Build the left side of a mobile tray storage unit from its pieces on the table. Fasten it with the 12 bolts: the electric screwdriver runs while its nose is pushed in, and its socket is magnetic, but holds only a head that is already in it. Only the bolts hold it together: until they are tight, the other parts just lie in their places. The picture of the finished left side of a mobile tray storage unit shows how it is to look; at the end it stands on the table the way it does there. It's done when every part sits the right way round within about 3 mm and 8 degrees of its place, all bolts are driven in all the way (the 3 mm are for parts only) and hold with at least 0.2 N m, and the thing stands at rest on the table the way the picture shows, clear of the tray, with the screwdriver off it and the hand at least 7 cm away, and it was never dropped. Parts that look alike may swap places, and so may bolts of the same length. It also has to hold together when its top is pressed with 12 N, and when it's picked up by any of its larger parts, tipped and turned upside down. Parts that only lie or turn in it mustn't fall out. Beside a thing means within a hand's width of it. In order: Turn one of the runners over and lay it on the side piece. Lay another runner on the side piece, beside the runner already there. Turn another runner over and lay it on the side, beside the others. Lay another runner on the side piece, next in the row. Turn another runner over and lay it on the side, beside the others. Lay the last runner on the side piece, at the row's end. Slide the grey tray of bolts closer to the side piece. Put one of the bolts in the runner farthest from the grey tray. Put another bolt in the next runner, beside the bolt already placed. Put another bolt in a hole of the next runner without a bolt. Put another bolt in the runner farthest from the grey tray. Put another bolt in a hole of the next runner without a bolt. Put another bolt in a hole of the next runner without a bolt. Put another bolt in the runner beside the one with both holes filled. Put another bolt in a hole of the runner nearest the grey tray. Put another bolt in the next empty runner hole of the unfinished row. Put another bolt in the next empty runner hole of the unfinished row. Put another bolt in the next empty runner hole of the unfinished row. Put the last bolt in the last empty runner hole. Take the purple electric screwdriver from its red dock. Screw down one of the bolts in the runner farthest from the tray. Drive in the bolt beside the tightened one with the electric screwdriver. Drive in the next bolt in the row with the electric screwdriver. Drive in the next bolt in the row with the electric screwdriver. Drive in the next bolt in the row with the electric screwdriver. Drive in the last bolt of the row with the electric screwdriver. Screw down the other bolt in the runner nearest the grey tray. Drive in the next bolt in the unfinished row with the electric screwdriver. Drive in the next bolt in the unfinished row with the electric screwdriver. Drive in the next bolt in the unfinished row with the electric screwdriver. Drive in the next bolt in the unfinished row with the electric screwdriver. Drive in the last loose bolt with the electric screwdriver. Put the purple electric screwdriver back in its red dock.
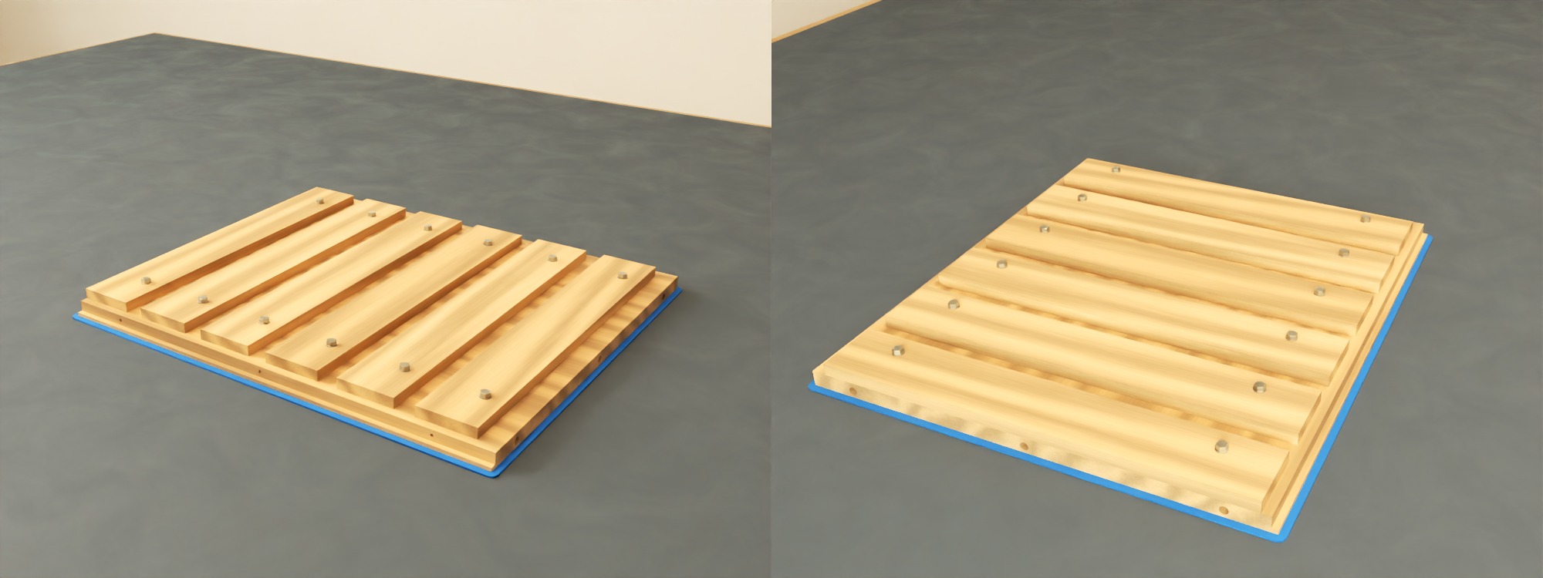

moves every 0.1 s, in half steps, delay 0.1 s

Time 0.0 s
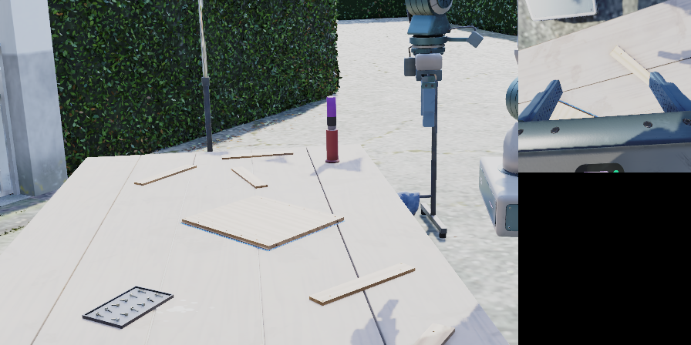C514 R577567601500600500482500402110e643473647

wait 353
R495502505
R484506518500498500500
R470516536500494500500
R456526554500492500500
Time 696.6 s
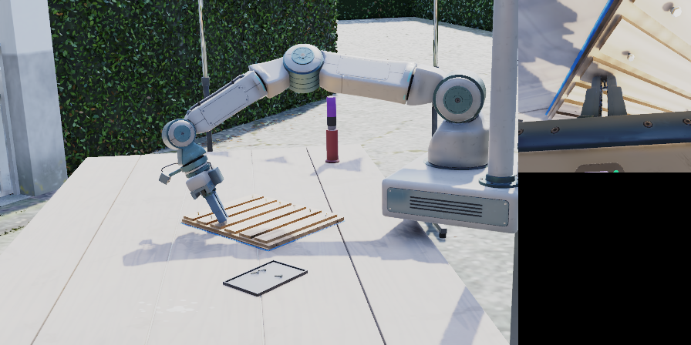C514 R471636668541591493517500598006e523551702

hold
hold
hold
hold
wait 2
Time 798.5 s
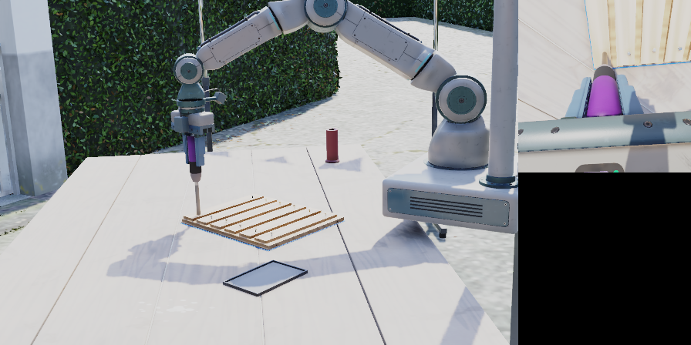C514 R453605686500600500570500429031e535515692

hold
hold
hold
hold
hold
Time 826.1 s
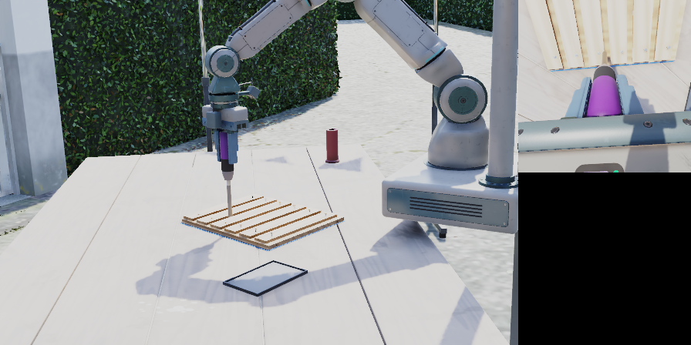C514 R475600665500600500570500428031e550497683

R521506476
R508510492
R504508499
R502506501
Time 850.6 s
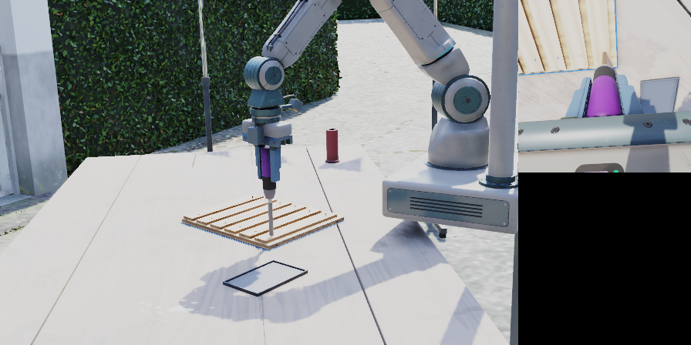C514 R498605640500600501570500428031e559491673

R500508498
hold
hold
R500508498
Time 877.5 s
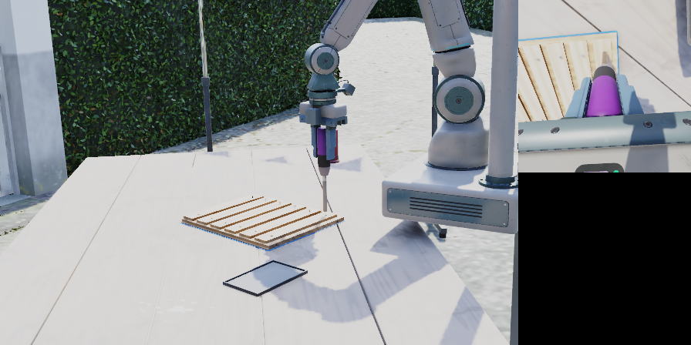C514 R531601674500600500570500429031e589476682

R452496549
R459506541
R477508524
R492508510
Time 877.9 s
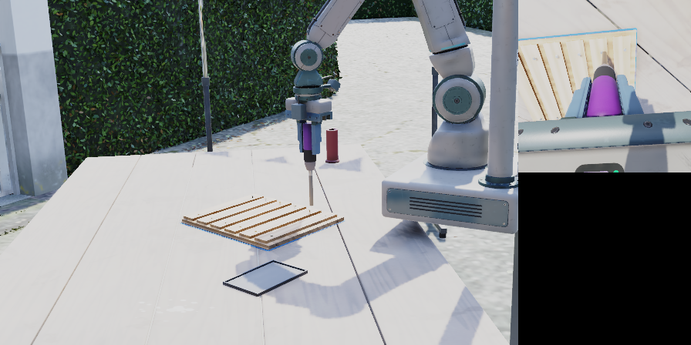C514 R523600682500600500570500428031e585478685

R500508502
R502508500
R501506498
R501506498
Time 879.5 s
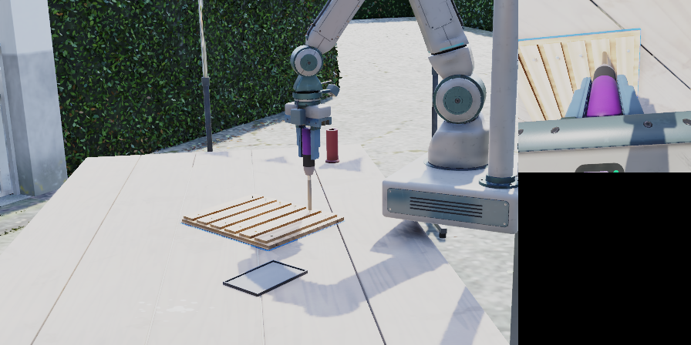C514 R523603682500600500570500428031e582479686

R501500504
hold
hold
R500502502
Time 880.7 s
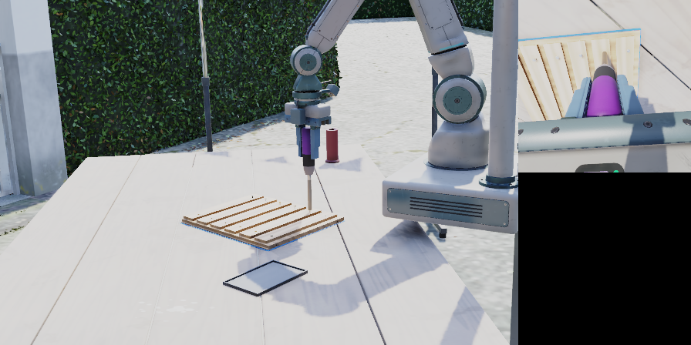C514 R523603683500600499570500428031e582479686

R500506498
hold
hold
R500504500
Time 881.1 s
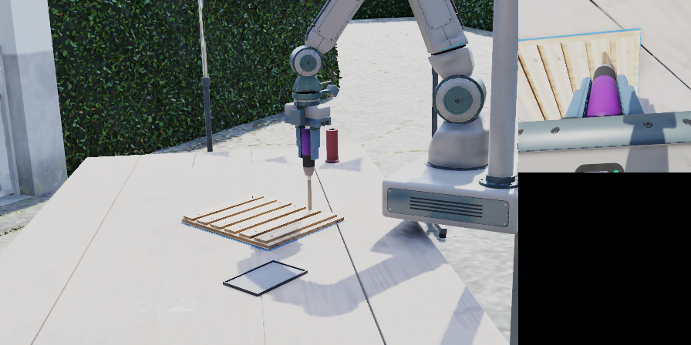C514 R523603682500600500570500428031e582479686

R500506500
hold
hold
R500506500
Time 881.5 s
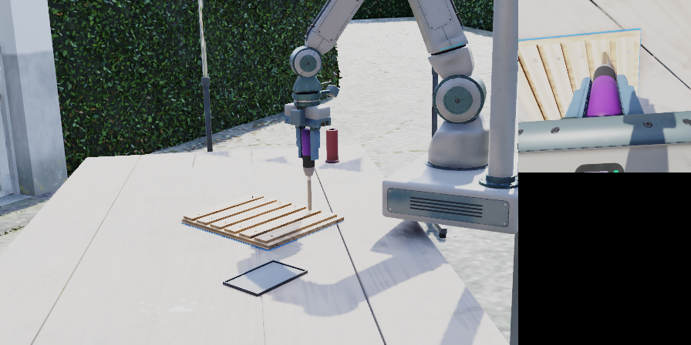C514 R523604682500600500570500428031e582479686

hold
hold
hold
R500506500
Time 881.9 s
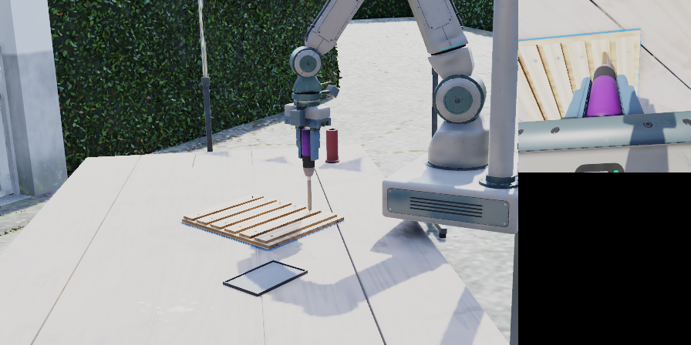C514 R523604682500600500570500428031e581479686

hold
hold
R500506500
hold
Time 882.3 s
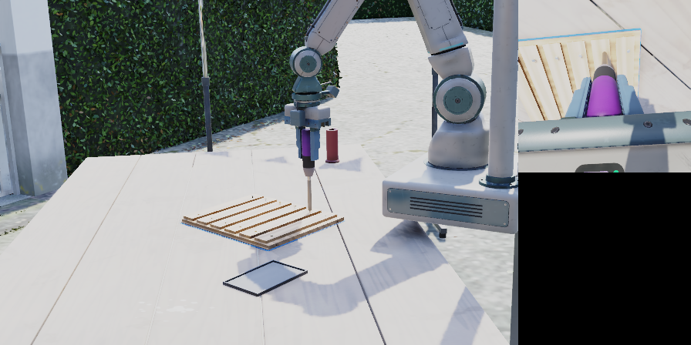C514 R523604682500600500570500428031e581479686

hold
R500506500
hold
R500508500
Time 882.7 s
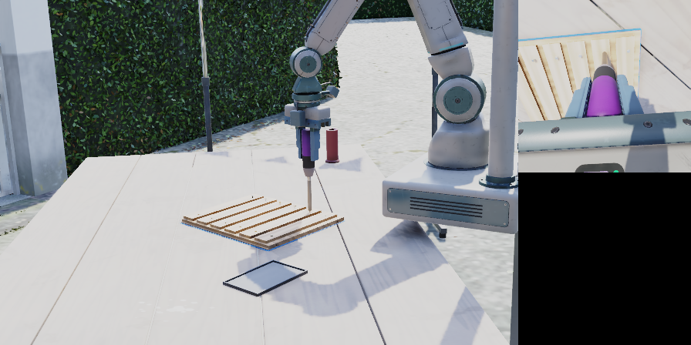C514 R523604682500600500570500428031e581479686

hold
R500506500
hold
hold
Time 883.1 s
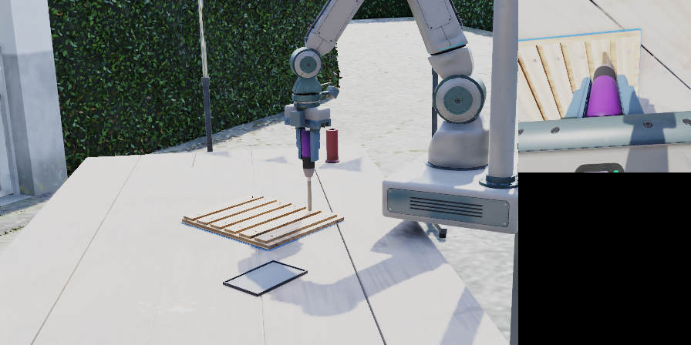C514 R523604682500600500570500428031e581479686

R500506500
hold
R500508500
hold
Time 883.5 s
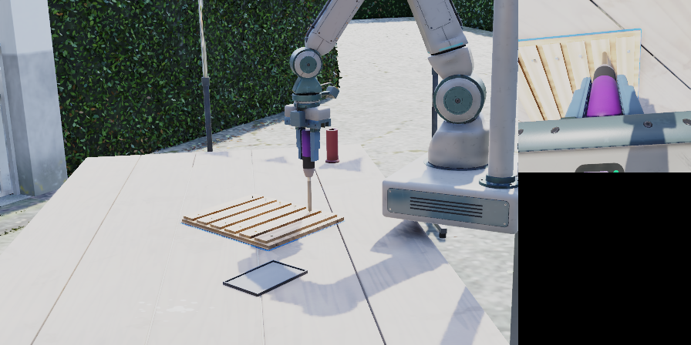C514 R523604682500600500570500428031e581479686

R500506500
hold
hold
R500508500
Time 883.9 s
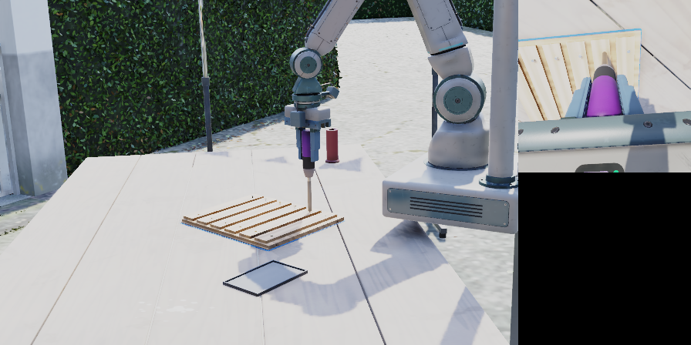C514 R523604682500600500570500428031e581479686

hold
R500506500
hold
hold
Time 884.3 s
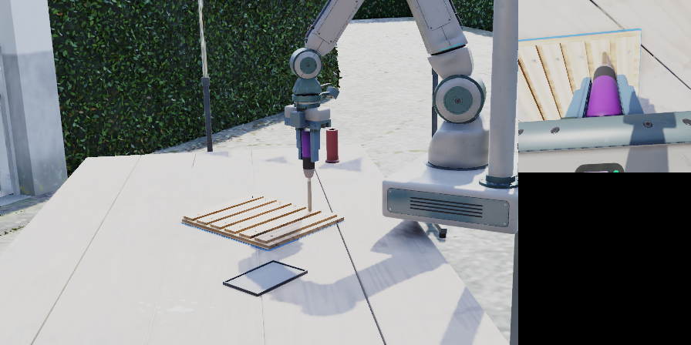C514 R523605682500600500570500428031e581479686

R500508500
hold
R500506500
hold
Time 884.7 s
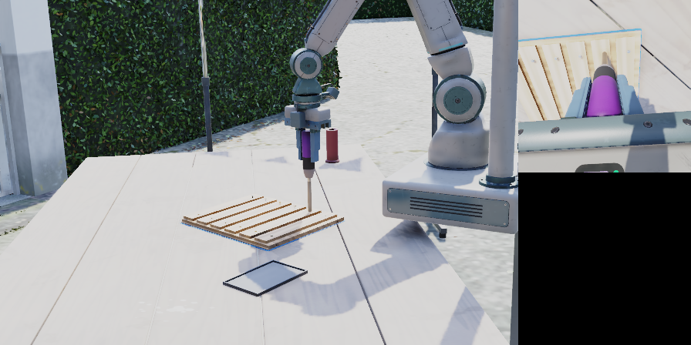C514 R523605682500600500570500428031e581479686

R500506500
hold
hold
hold
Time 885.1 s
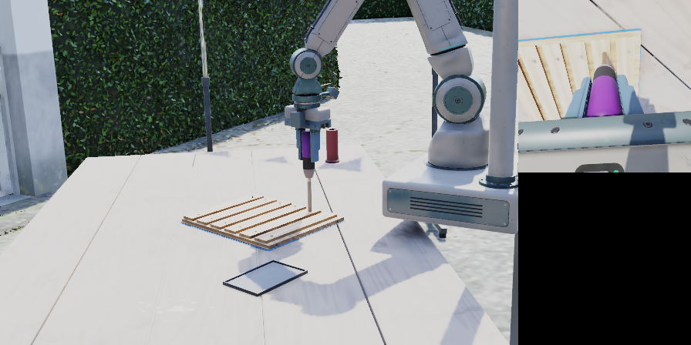C514 R523605682500600500570500428031e581479686

R500508500
hold
R500506500
hold
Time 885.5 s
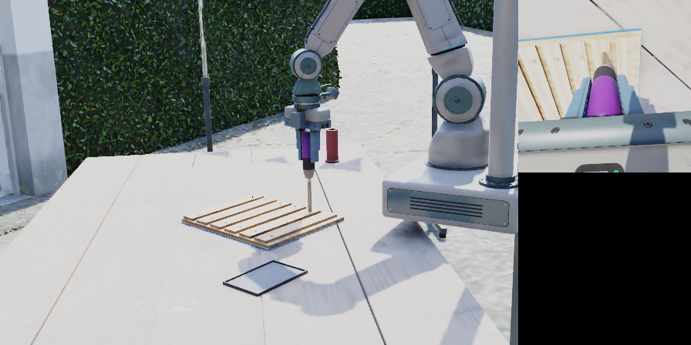C514 R523605682500600500570500428031e580480687

R500506500
hold
hold
hold
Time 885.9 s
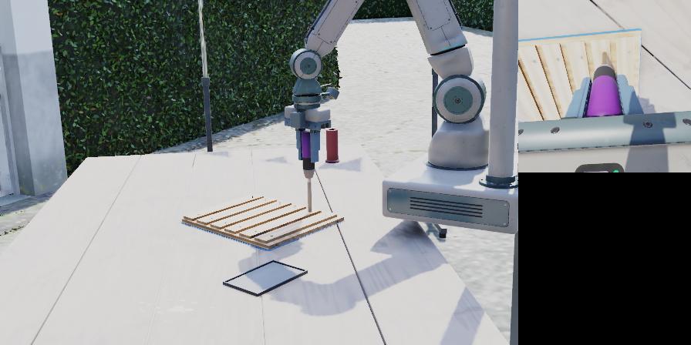C514 R523605682500600500570500428031e580480687

R500508500
hold
R500506500
hold
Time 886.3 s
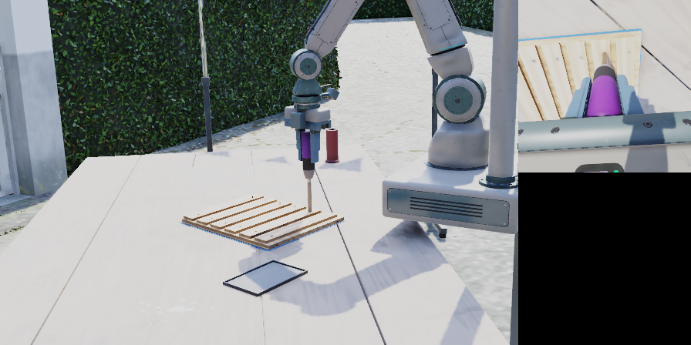C514 R523605682500600500570500429031e580480687

hold
R500508500
hold
hold
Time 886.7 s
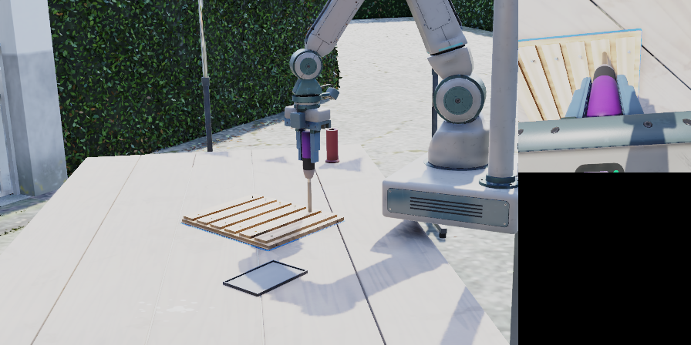C514 R523605682500600500570500428031e580480687

hold
hold
Re495502512
hold
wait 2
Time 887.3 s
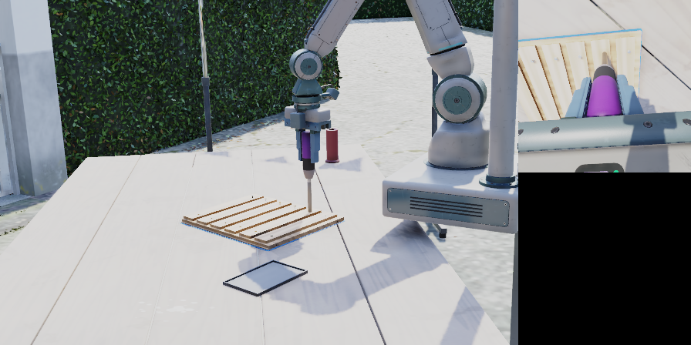C514 R523605682500600500570500428031e580480688

hold
hold
hold
R500500500
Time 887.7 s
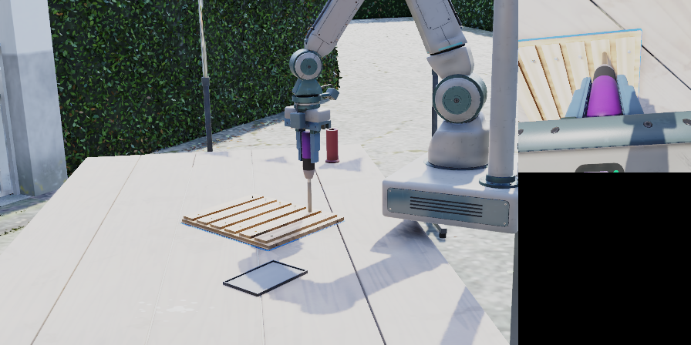C514 R523605682500600500570500428031e580480688

R500486500
R499474502
R494466508
R480466519
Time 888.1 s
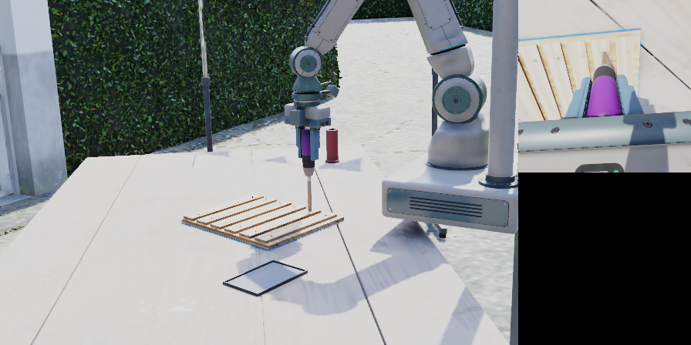C514 R522603682500600500570500428031e582479687

R464480536
R455496544
R464504538
R479508524
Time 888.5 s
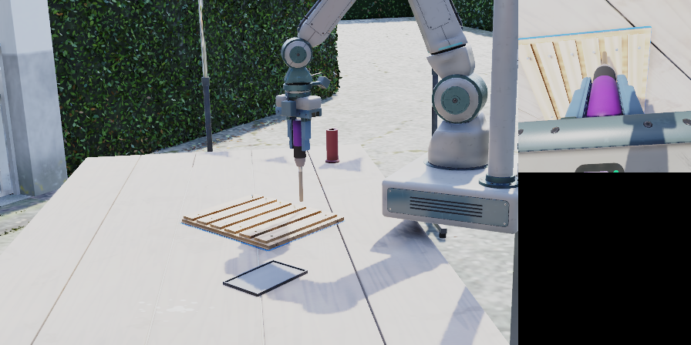C514 R515599689500600500570500429031e580480691

R492508510
R499510504
R500508500
R500506500
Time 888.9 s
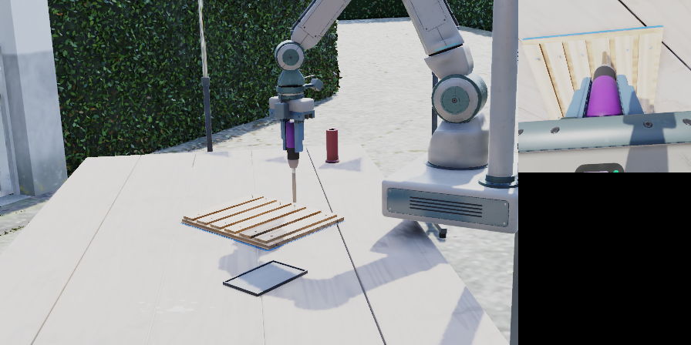C514 R514601691500600500570500428031e578481692

R500506500
R502506500
R502506500
R500504500
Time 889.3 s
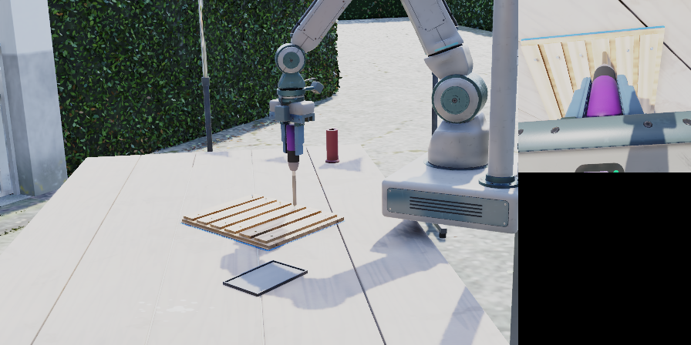C514 R514602691500600500570500428031e577481692

hold
hold
hold
hold
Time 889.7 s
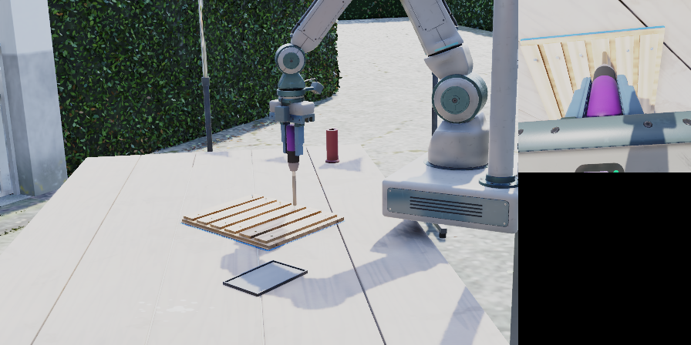C514 R514603691500600500570500428031e577482692

hold
hold
hold
hold
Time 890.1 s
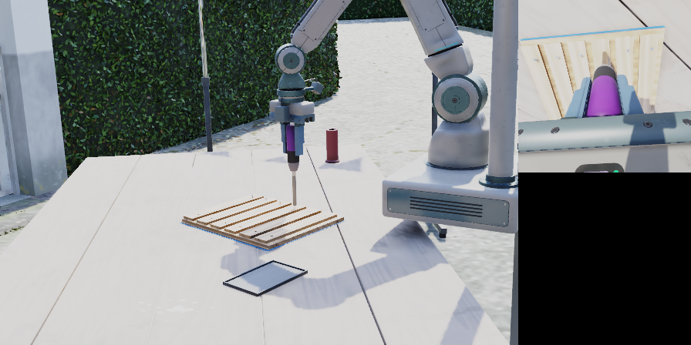C514 R514603691500600500570500428031e577482692

R500504500
R500506500
hold
R500506500
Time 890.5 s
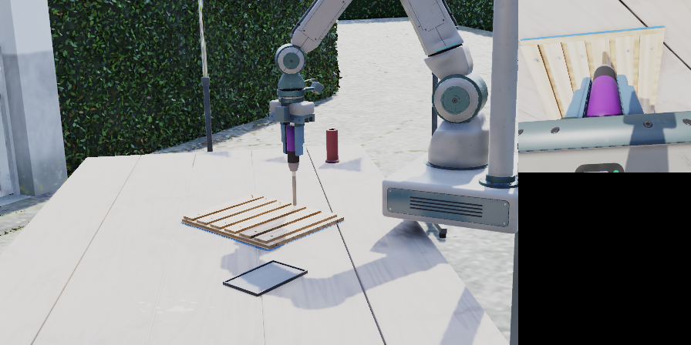C514 R514603691500600500570500428031e576482692

R500506500
R500508500
hold
hold
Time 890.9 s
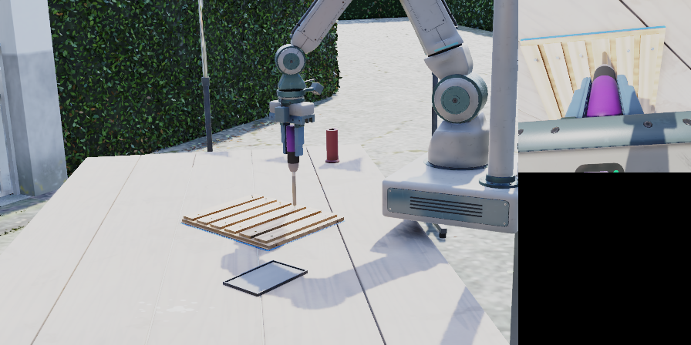C514 R514603691500600500570500429031e576482692

hold
hold
R500506500
R500508500
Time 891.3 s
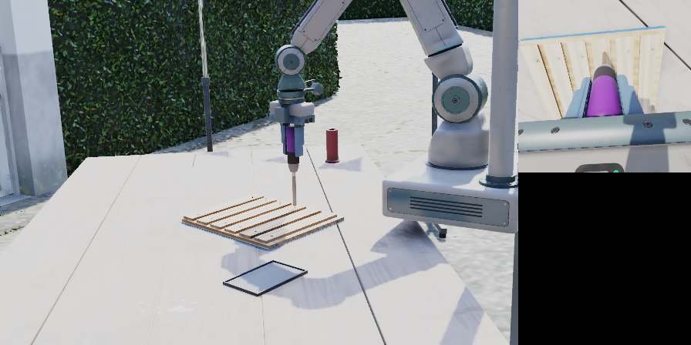C514 R514603691500600500570500429031e576482692

hold
hold
hold
R502506500
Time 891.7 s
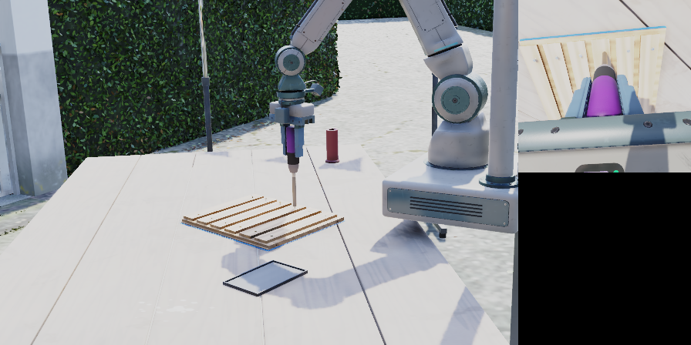C514 R514604691500600500570500429031e576482692

hold
hold
R500506500
R500508500
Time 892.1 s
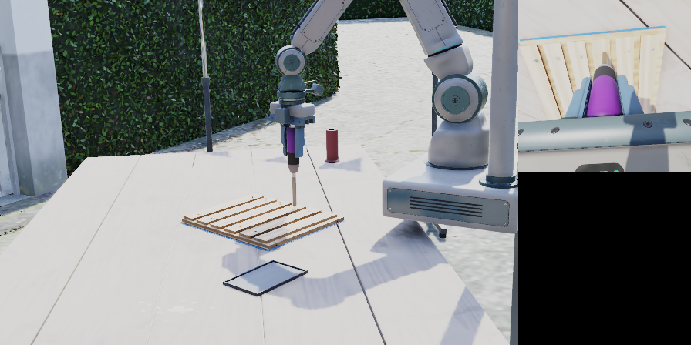C514 R514604691500600500570500429031e576482692

hold
hold
hold
hold
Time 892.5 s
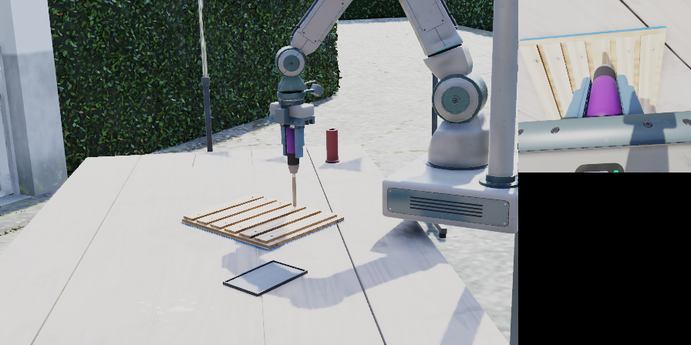C514 R514604691500600500570500429031e576482692

hold
R500508500
hold
hold
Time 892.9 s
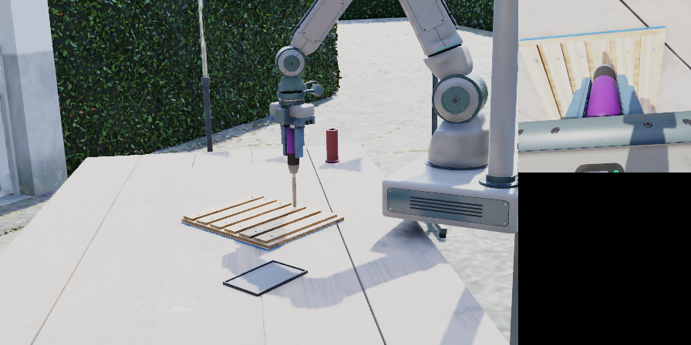C514 R514604691500600500570500429031e575482692

hold
hold
hold
hold
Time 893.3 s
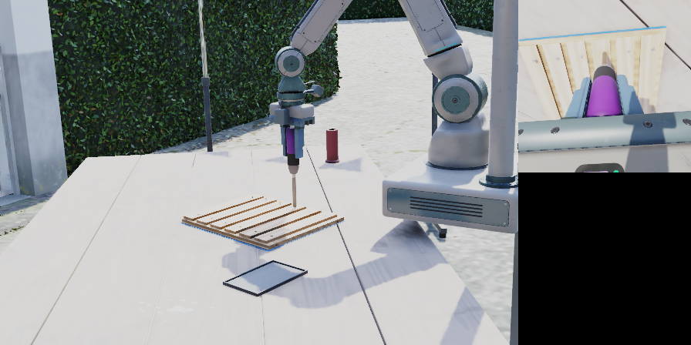C514 R514604691500600500570500429031e575482692

hold
hold
R502508500
hold
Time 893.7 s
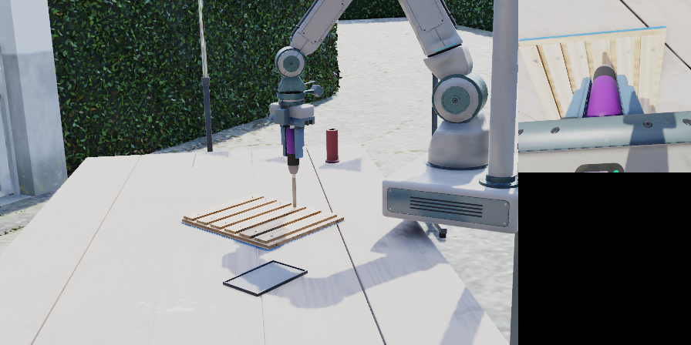C514 R514604691500600500570500429031e575482692

hold
hold
hold
hold
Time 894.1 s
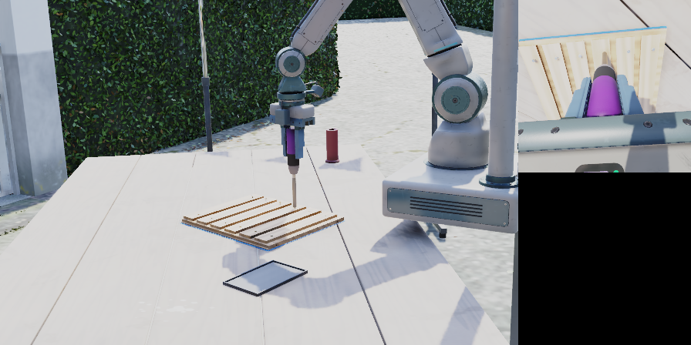C514 R514604691500600500570500429031e575482692

hold
hold
R500508500
hold
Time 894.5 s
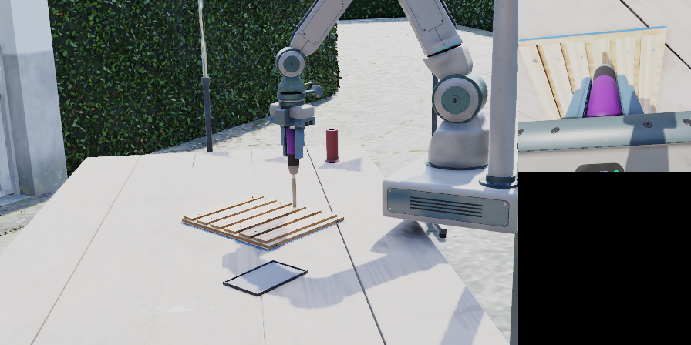C514 R514605691500600500570500429031e575482692

hold
hold
hold
hold
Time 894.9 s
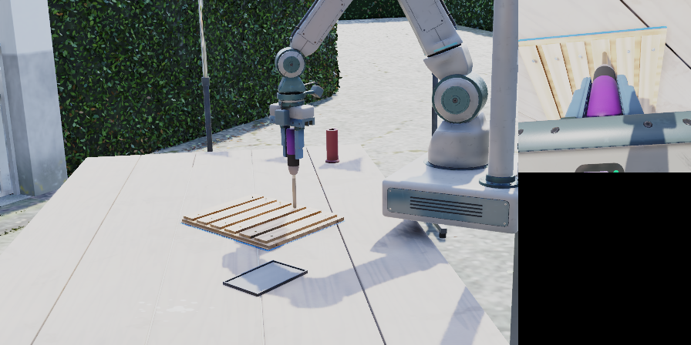C514 R514605691500600500570500429031e575482692

hold
hold
R502508500
hold
